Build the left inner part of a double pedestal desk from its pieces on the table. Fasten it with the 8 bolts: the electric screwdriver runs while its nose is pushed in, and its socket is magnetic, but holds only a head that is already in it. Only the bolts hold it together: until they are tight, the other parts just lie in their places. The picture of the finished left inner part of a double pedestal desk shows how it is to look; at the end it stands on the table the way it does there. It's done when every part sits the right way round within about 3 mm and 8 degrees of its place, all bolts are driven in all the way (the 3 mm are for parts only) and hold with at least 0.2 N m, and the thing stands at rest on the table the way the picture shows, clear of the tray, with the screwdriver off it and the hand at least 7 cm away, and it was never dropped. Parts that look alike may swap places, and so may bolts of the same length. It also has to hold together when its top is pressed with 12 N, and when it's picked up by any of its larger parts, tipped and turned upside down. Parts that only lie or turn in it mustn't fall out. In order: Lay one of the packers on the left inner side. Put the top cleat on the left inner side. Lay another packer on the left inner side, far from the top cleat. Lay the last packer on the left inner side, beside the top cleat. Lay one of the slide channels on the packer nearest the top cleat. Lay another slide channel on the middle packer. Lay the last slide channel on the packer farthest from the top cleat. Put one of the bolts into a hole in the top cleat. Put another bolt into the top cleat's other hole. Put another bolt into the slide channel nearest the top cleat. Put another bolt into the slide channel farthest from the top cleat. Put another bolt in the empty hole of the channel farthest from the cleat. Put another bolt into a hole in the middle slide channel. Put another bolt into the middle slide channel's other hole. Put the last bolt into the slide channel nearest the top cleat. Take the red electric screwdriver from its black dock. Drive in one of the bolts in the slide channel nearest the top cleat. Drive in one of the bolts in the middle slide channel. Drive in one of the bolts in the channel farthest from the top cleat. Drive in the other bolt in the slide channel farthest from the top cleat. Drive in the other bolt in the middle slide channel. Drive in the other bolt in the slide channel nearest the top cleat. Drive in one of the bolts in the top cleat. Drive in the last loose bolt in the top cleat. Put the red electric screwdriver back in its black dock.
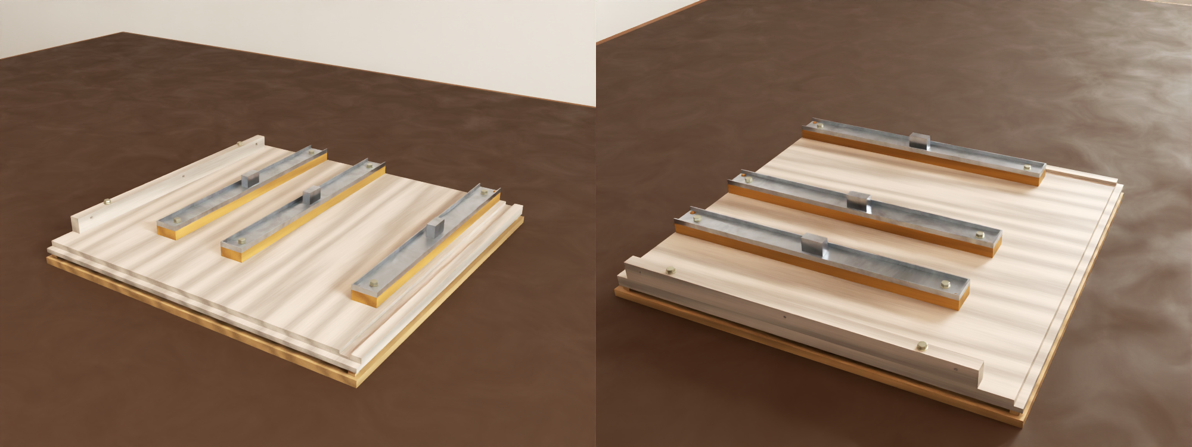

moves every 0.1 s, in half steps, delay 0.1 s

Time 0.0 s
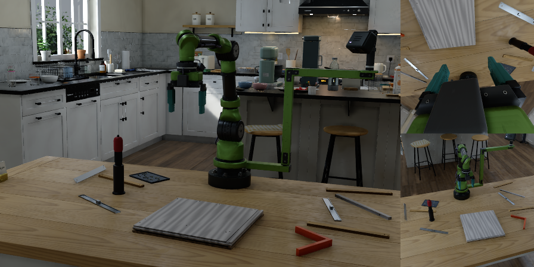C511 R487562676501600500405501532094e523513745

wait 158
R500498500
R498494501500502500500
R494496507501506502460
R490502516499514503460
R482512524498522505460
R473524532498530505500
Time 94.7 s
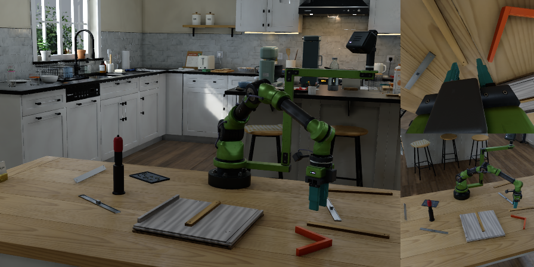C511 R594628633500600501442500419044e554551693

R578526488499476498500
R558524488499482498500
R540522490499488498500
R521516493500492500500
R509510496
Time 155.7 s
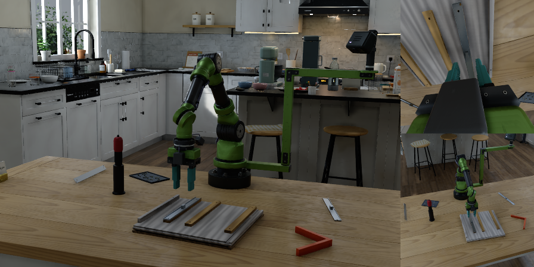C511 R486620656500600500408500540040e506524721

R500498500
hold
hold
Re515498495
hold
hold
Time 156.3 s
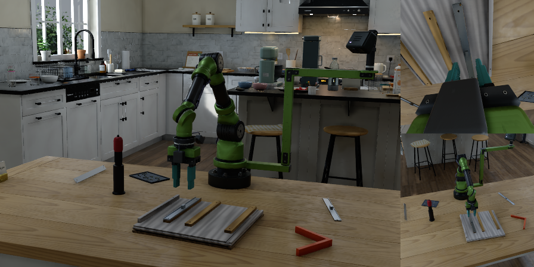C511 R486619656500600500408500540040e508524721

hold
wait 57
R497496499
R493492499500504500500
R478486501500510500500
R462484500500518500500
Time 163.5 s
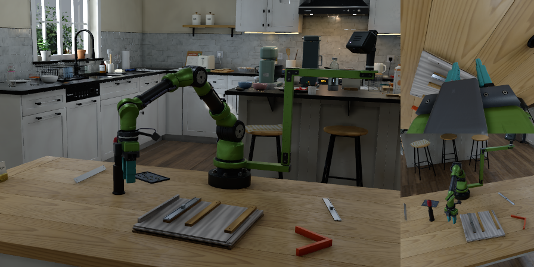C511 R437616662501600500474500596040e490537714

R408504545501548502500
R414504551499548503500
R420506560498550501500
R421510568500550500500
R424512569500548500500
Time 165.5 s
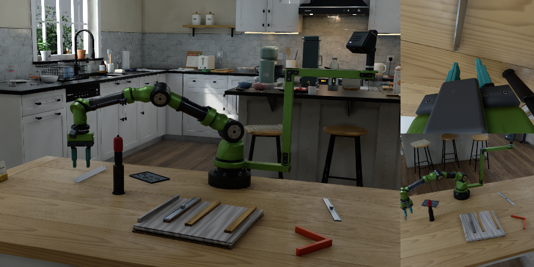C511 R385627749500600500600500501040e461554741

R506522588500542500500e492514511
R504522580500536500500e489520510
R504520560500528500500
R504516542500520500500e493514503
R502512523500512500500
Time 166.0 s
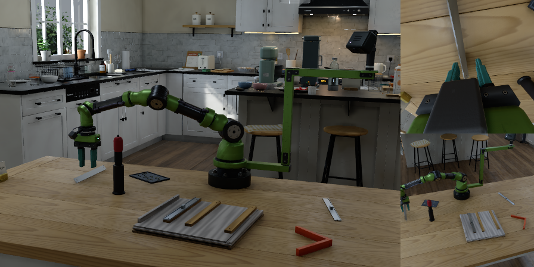C511 R386632767500600499596500472040e459558744

R502510508
hold
hold
hold
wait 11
R500504500
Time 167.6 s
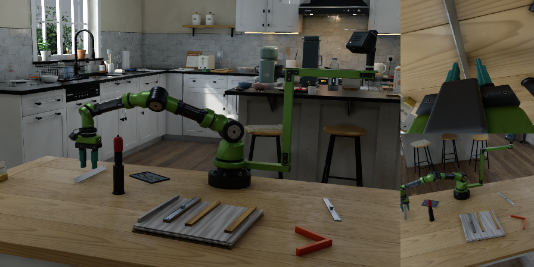C511 R387633769500600499595500469040e458559744

R496522495503502501500
R491540491
R495542494
R499530498
R504514498
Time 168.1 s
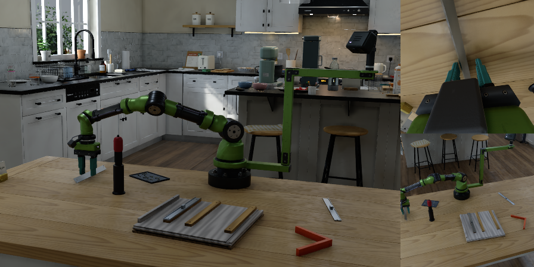C511 R386641767500600501595500468040e457563743

R505502497
R510496498
R512494497
R514494496
R515492495
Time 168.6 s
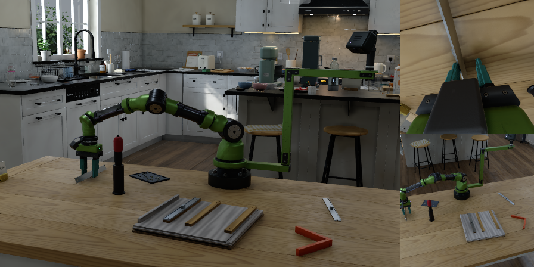C511 R388641767500600501595501468040e458560741

R514492496
R511496495
R509496496
R508494498
R507488506
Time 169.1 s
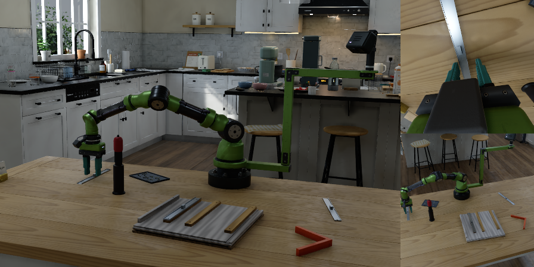C511 R391639765500600501595501468040e460557739

R502480514
R496474533
R492476544
R496486530
hold
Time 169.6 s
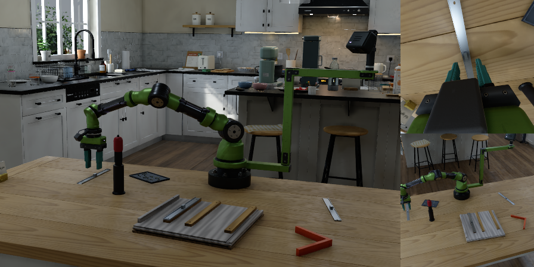C511 R391634773500600501595501468040e460556742

hold
hold
Re501494511
hold
hold
hold
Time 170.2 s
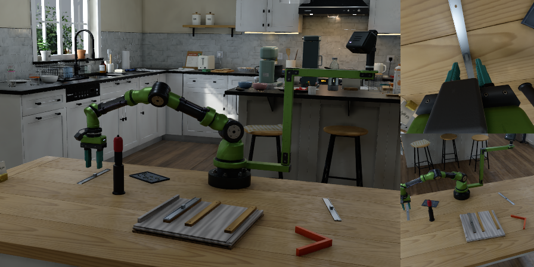C511 R391634773500600501595500468040e460555745

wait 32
R500500500500500500480
R501510502
R501524506
R502532508499500498500
R503530507
R502522504
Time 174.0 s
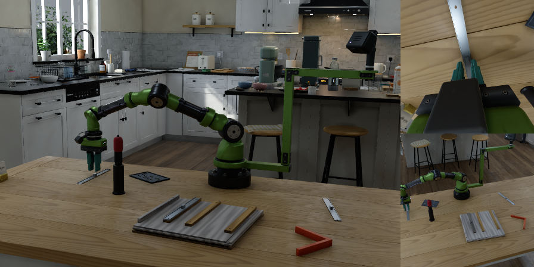C511 R391639774501600500595499468020e459557745

R501514502500498500500
R500508500
R500506500500500500480
hold
hold
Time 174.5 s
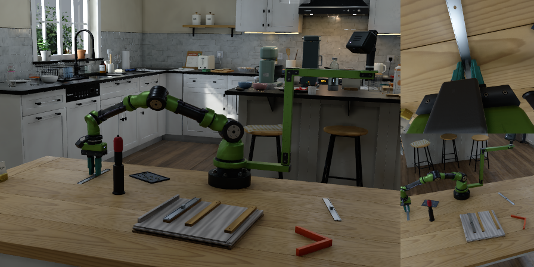C511 R391642775501600500595499469020e458558746

hold
hold
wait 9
R500496500
R500490500
R500476496500498500500e505494491
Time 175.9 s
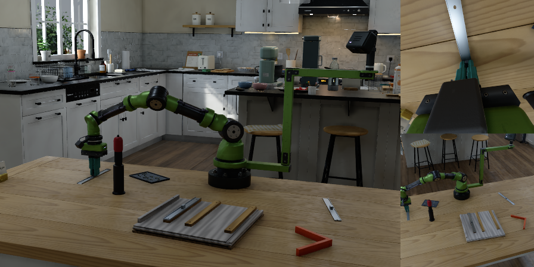C511 R391641775501600500595499468007e458558746

R500462487500494500500
R501448473500490500500e511486473
R502436462500484500500
R502432448500478500500
R504430437500472500500
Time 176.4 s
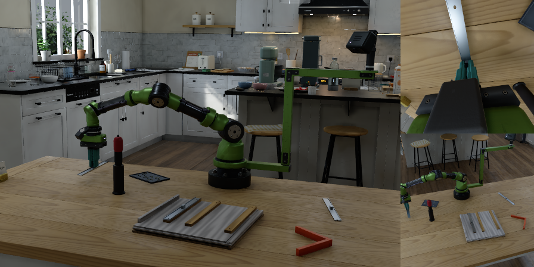C511 R392628768500600500598500478007e463552739

R508438423499468498500
R513448414499464498500
R516458411500462500500
R521466408500460500500
R526472409500456500500
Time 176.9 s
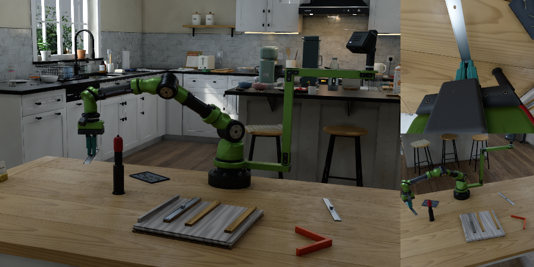C511 R394614748500600500600500507007e469545733

R528476410499456498500
R532480408499456498500
R538484405500454500500
R542486405500454500500
R546486408500454500500
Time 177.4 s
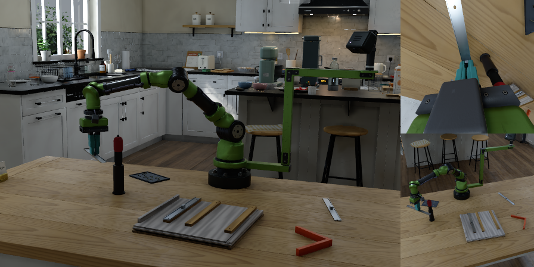C511 R403608722500600500588500548007e479539725

R546486410500454500500
R547486412499454498500
R553492416499454498500
R556498421500454500500
R562502425500452500500
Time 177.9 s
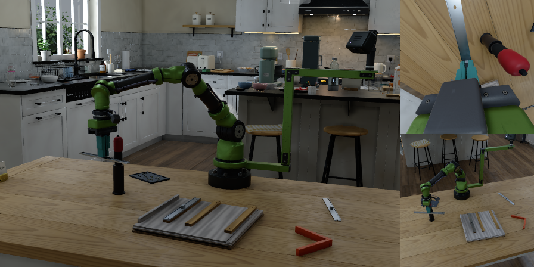C511 R417605696500600500555500584007e491533718

R568502424499452498500
R574502426499452498500
R579504432500450500500
R583506437500450500500
R585508441500450500500
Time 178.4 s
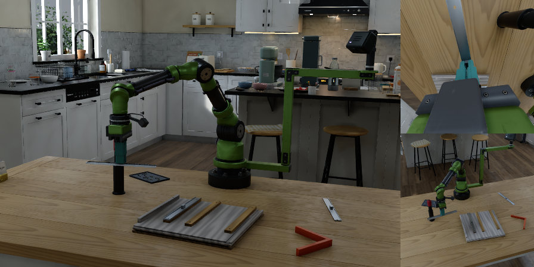C511 R437606676500600500511500599007e502529716

R587508444499450498500
R588510448499450498500
R590514451500450500500
R591518458500450500500
R592522461500450500500
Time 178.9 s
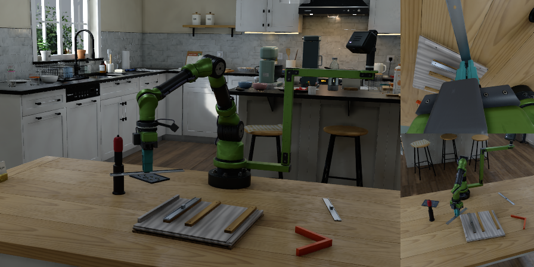C511 R459609663500600500468500595007e510526716

R595526462500450500500
R595530467499450498500
R595532471499450498500
R591536477500452500500
R586542480500456500500
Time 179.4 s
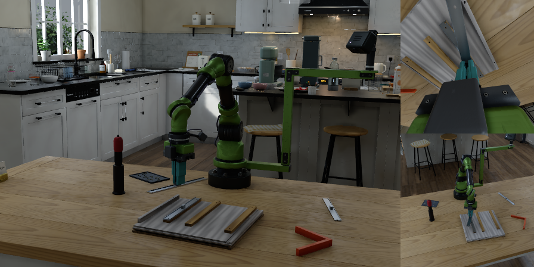C511 R488617652500600500424500565007e518525715

R570544485499462498500
R550542490499472498500
R532536494500482500500
R519526498500490500500
R508516498500494500500
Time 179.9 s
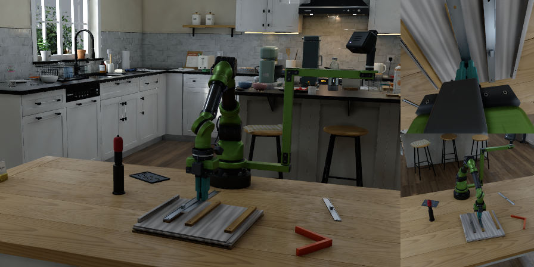C511 R502628649500600500409500542007e520527711

R502510499
hold
hold
hold
hold
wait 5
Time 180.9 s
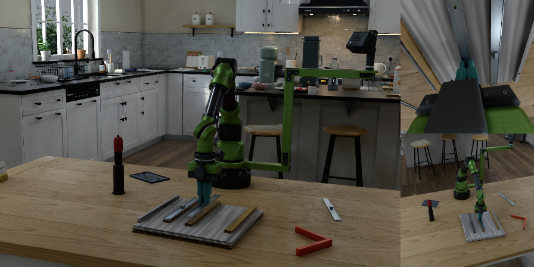C511 R503630649501600500408500540007e520528710

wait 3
R500502500
R500508500
R500512500499500503500
R500514500499498503500
R499514498
R500510500
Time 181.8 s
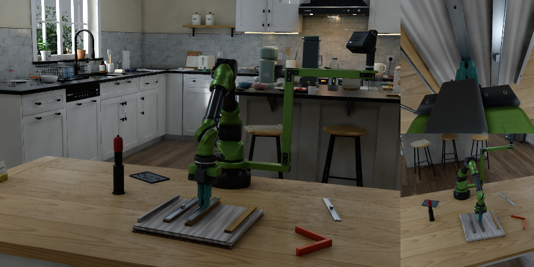C511 R503633649499600500408499539007e520529709

R500506500
R500506500
R500506500
R500504500
R500504500
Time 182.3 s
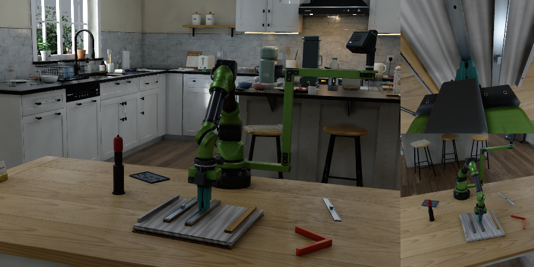C511 R503635649499600500408499539007e520529708

hold
R500502500
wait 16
R500502500500500500515
R500502500500500500509
hold
hold
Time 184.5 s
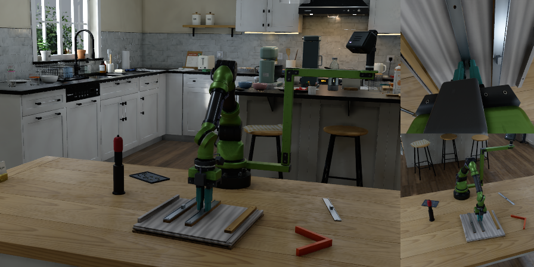C511 R503635649499600500408499539022e520529708

R500496500
R500488500
R500476500500500500524
R500460500
R500448500
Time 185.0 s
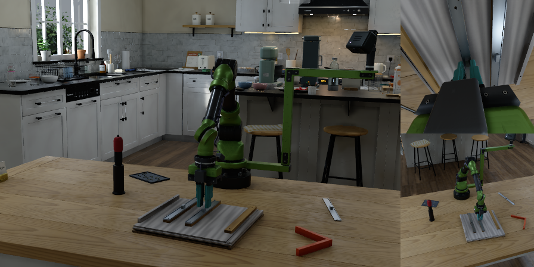C511 R503632649499600500408500539016e520528709

R500444500
R500450500
R500468500
R500484500
hold
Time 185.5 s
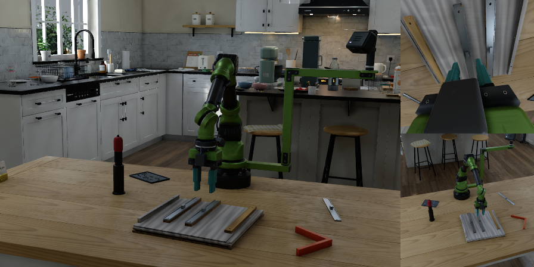C511 R503620649499600500408500539040e522524715

hold
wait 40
R500496500
R503492501500500500490
R515488504
R528488509500498500500
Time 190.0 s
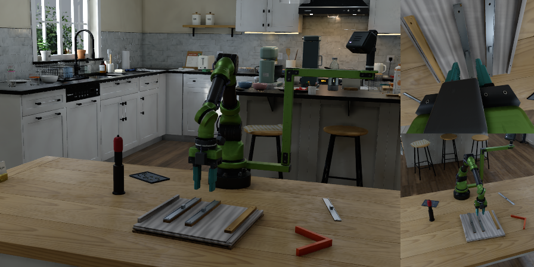C511 R503618649499600500408500539040e522524715

R543488513500496500500
R557492513500494500500
R570496518500494500500
R580504525500492500500
R585508527500492500500
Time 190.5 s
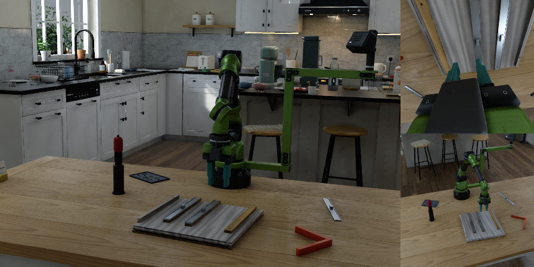C511 R518616653499600499406499535033e528520722

R587508526502492499500
R590510527502492499500
R590512527499492498500
R590510527499492498500
R587508526500492500500
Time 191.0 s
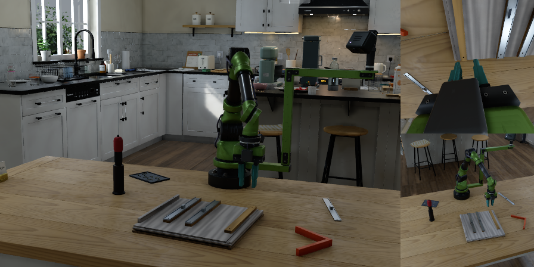C511 R543619661499600499404500528030e534518726

R587508526502492499500
R588510523502494499500
R588512523500494500500
R587514526499492498500
R585512527499492498500
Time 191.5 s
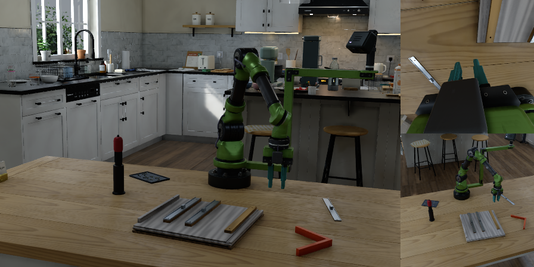C511 R564621667499600500402499522030e540519725

R583512526500492500500
R583512526502492499500
R582512524502492499500
R584514525500492500500
R586518528499492498500
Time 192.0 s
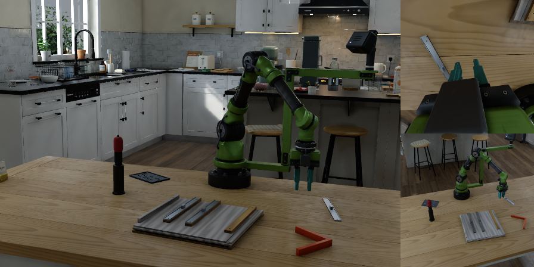C511 R587625674499600501401499514030e548522723

R581520526499494498500
R573522519499494498500e529524478
R557522513
R540520510500496500500e515520480
R527516510
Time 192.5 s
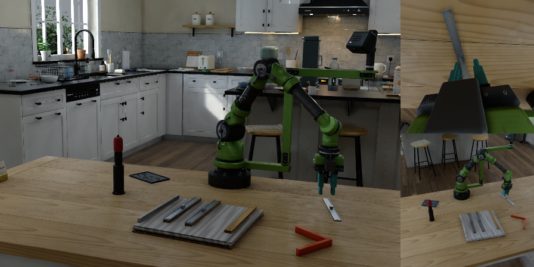C511 R608631680499600500400499508030e559529718

R510514502
R503508501e496504491
R500504500
hold
hold
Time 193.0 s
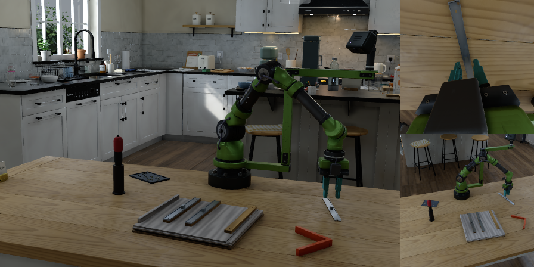C511 R611633681499600500400499507030e559530716

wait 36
R500500500500500500490
R500512500
R503528501
R503534501501498497500
R503530501
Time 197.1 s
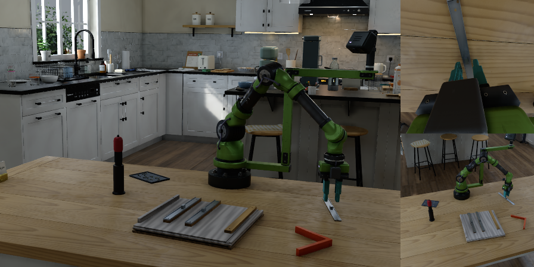C511 R611638681500600500400500506020e560533714

R503520501
R503512501
R502508499
R499504498500500500480
R500502500
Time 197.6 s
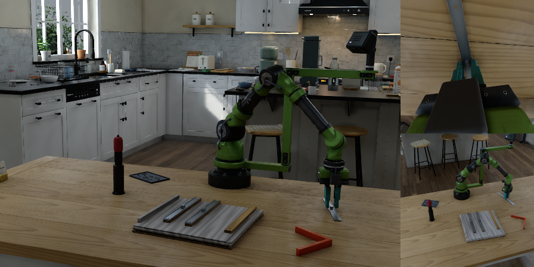C511 R612642681500600500400500506020e561534713

hold
R500500500
hold
hold
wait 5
Re510498513
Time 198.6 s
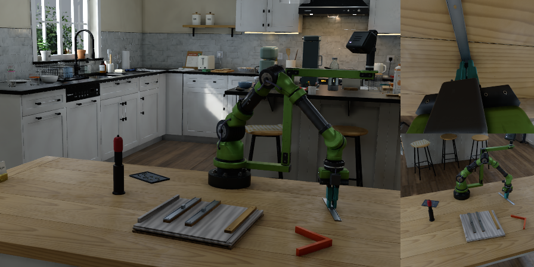C511 R612642681500600501400500506007e561534713

hold
hold
R500496500
R500490500
R497480499e487492500
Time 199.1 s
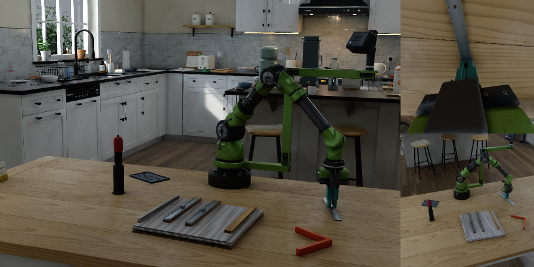C511 R612641681500600500400500506007e562533714

R491466495
R482456491500502500500
R471450485500504500500
R456450476501506502500
R442454470501508502500
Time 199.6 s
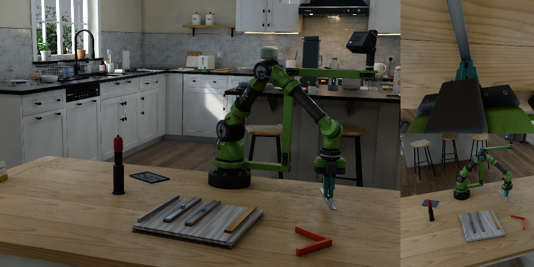C511 R605629677500600500400500509007e555528717

R430464464500510500500
R424474456500510500500
R421482453501510502500
R419490454501510502500
R420496456500510500500
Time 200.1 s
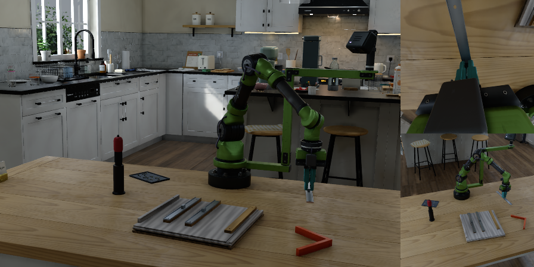C511 R587623667500600501402500517007e546524718

R421498453500510500500
R421500453498510501500
R419500454498510501500
R417500455500510500500
R419504454501510502500
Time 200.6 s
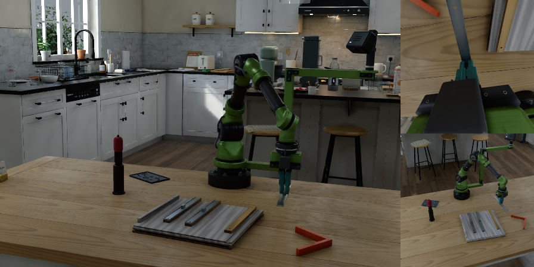C511 R562622653501600501404500528007e537524715

R419506454501510502500
R415504456500512500500
R419504458500510500500
R423508458498508501500
R435514464498508501500
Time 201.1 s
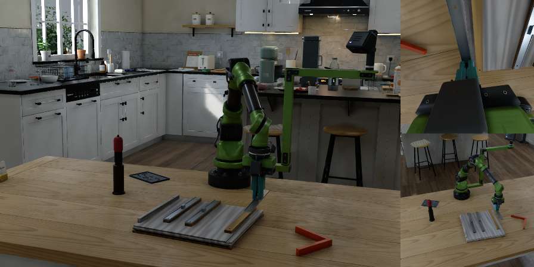C511 R540624641500600501407500537007e530529708

R450516473500506500500
R467518480500504500500
R480518490
R492516497
R496512500
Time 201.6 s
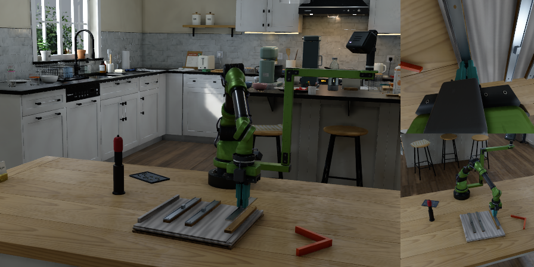C511 R532628637500600501408500540007e527532704

R498506501
hold
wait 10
R500502500
R500510500
R501516497
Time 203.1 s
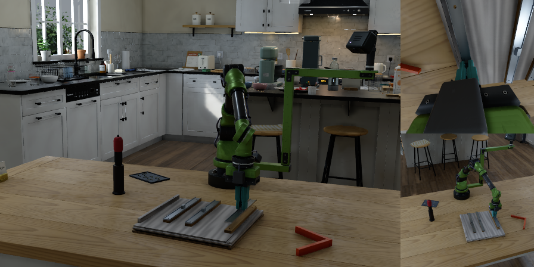C511 R531630637500600501408500540007e527533703

R501516497
R500514500
R500510500
R500508500
R500506500
